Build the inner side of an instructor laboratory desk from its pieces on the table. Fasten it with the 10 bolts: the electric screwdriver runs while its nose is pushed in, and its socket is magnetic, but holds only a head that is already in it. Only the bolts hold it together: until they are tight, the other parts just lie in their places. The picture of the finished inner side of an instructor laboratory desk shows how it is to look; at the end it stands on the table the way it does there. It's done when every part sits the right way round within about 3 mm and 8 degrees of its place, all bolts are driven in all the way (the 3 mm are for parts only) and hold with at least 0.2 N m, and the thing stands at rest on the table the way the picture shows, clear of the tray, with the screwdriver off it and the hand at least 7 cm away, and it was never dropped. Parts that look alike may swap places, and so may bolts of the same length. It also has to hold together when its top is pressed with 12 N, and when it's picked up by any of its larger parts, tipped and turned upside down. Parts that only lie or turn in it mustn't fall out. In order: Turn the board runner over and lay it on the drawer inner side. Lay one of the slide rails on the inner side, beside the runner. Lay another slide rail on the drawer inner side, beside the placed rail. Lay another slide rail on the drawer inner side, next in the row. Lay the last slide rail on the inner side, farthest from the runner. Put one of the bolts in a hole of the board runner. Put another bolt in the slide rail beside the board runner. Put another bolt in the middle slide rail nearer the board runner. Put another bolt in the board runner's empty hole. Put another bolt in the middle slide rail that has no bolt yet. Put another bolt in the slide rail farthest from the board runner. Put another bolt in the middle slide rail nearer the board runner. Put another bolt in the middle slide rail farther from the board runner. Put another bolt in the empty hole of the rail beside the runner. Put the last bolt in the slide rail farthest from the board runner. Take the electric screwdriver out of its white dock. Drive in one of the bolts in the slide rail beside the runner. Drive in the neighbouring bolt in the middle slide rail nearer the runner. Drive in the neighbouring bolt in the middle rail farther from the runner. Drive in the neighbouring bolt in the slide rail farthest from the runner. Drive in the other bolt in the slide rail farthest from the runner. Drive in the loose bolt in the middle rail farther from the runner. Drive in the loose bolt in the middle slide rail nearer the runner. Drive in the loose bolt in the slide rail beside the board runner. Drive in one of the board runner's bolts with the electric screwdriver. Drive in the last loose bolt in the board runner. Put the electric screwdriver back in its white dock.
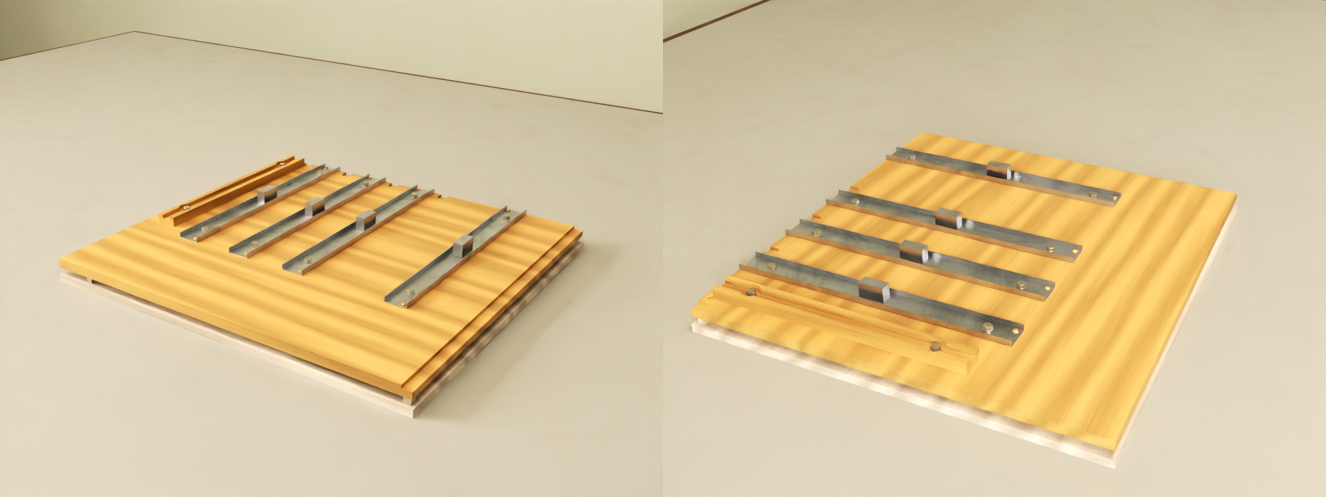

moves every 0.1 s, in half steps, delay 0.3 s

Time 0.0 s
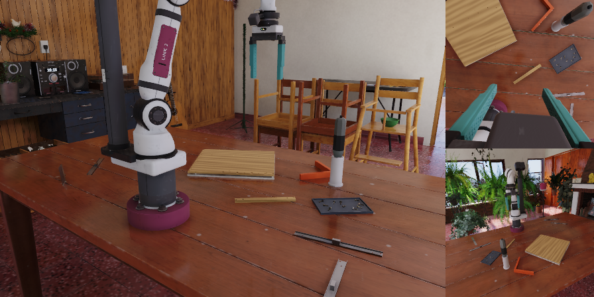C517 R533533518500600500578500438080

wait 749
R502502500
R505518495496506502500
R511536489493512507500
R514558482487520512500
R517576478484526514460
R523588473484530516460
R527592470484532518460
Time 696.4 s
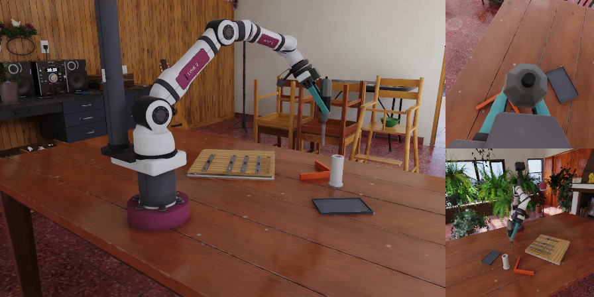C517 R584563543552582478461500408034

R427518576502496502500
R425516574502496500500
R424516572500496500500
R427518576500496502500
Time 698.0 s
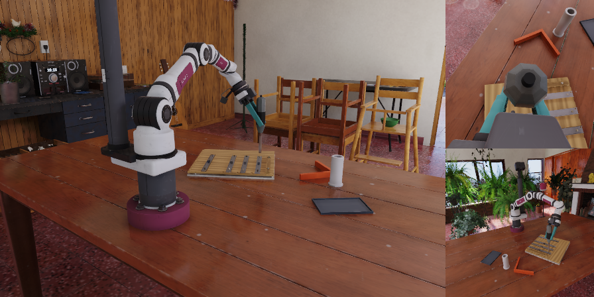C517 R538584590553583482468500405034

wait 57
R498500500
R498506500
R498510500
R500512500
R500508500
R500506498
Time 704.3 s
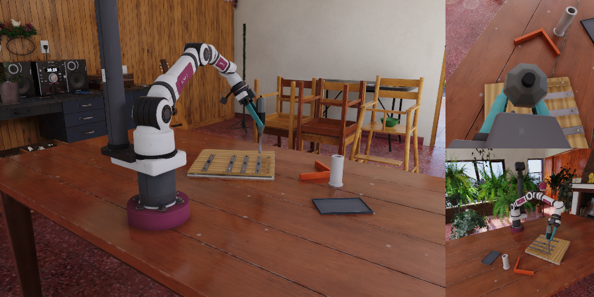C517 R538584590553583482468500405034

hold
R500502500
R500502498
R500502498
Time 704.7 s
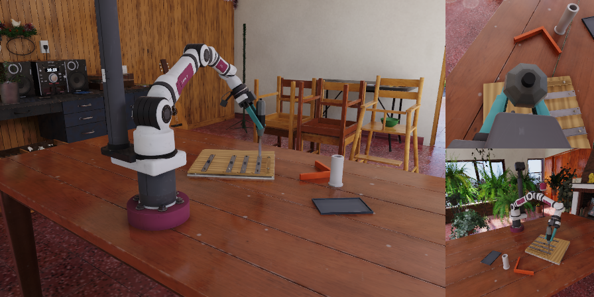C517 R538587590553583482468500405034

R498504498
R498506498
R500506498
R500506498
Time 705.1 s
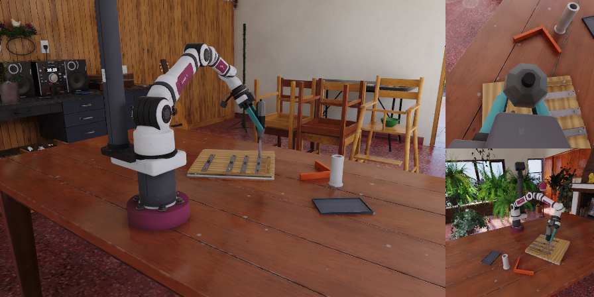C517 R538587590553583482468500405034

R500506500
R500506500
hold
R500506500
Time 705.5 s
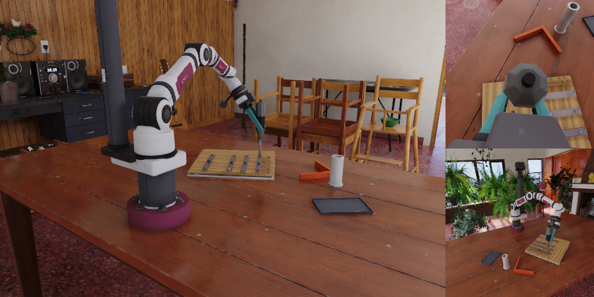C517 R538588589553583483468501405034

R498508500
hold
hold
hold
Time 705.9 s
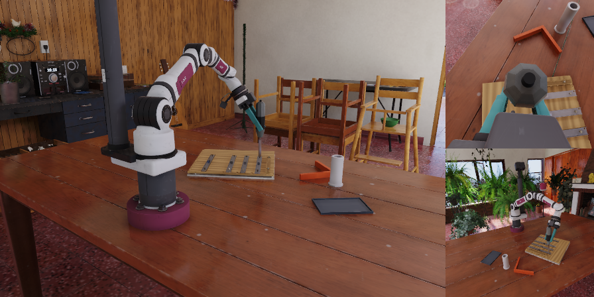C517 R538588590553583482468500405034

hold
hold
R500508498
hold
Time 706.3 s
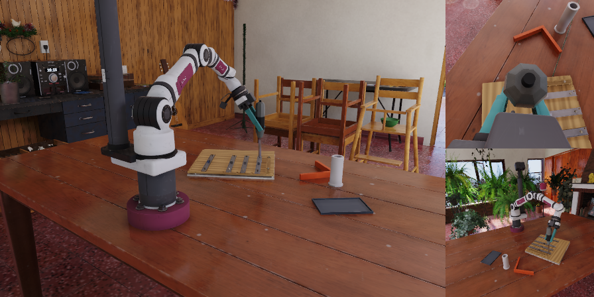C517 R538588590553583482468500405034

hold
R500508498
hold
R500508500
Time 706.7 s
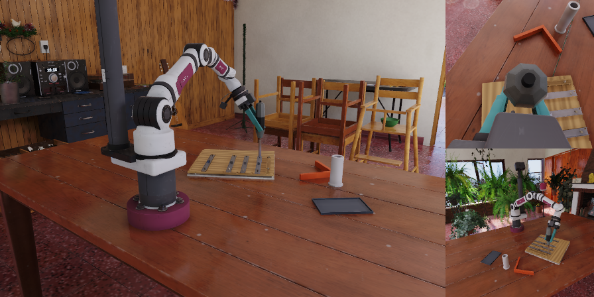C517 R538588590553583483468501405034

hold
R500506500
hold
hold
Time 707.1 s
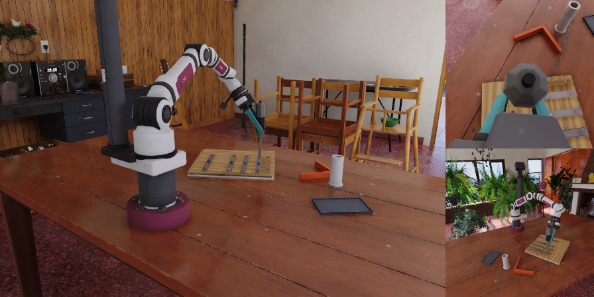C517 R538589590553583483468500405034

R500506500
hold
hold
hold
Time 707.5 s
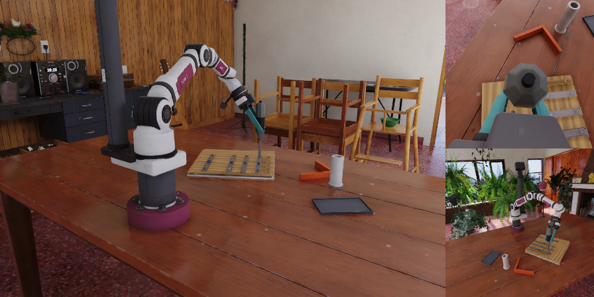C517 R538589590553583482468500405034

R498506500
hold
hold
R500508498
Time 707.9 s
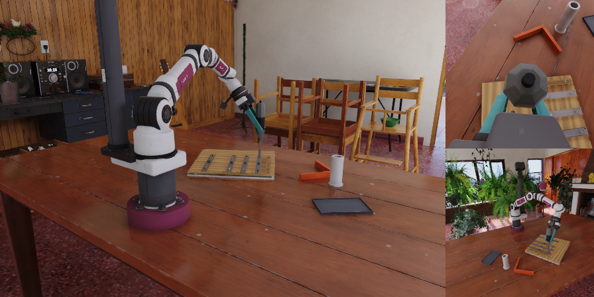C517 R538589590553583482468500405034

hold
hold
hold
hold
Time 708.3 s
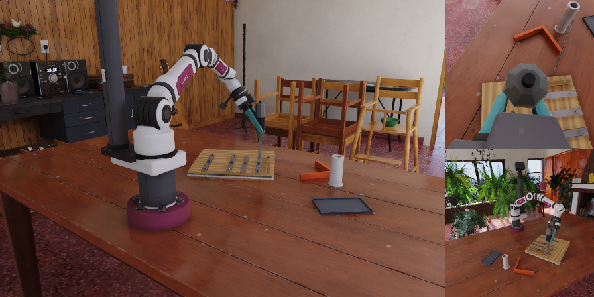C517 R538589590553583482468500405034

hold
hold
hold
hold
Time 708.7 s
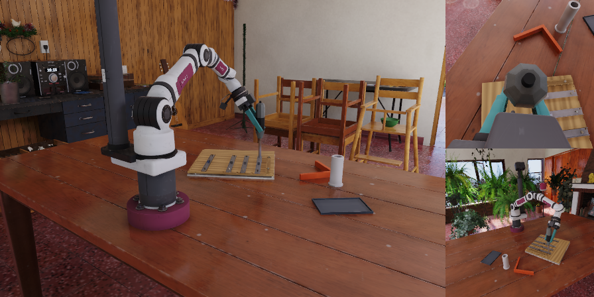C517 R538589590553583483468500405034

hold
hold
hold
hold
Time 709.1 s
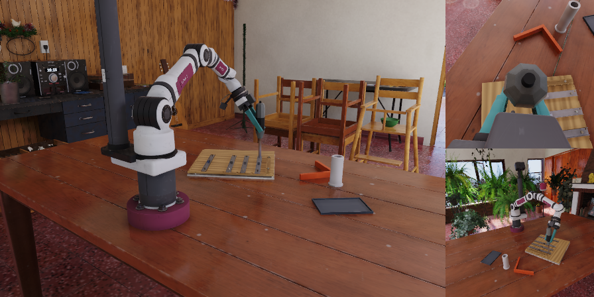C517 R538589590553583483468500405034

R500498498
R502484498
R502482498
R500484500
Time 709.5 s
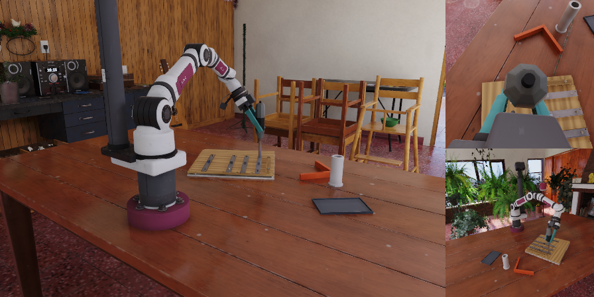C517 R538589590553583483469501405034

hold
R500498500
hold
hold
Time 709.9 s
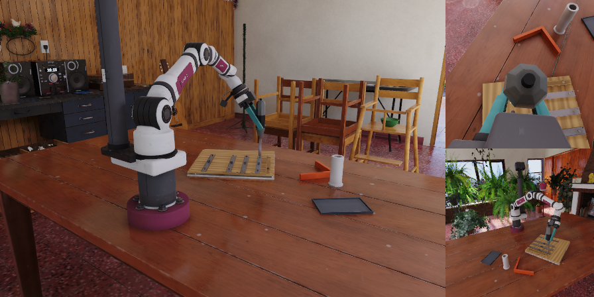C517 R538586589553583483468500405034

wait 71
R494494501
R486486504
R471482508
R451486512
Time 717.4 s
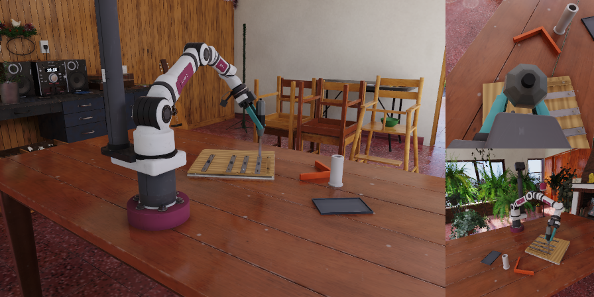C517 R538586589553583482468500405034

R447492511
R455496508
R470498506
hold
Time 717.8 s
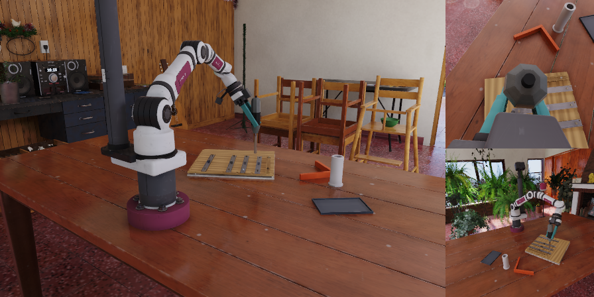C517 R532584591553583482468500405034

hold
hold
hold
hold
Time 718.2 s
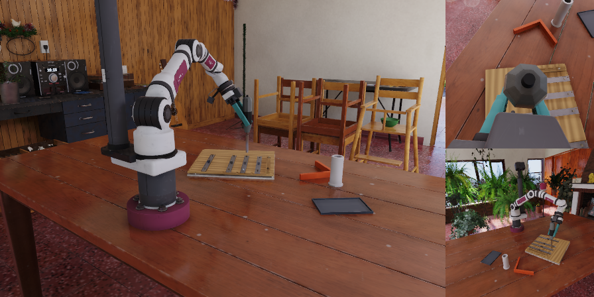C517 R525584592553583482468500405034

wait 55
R498498498
R496504497
R496508497
R496508499
R498508500
R498506500
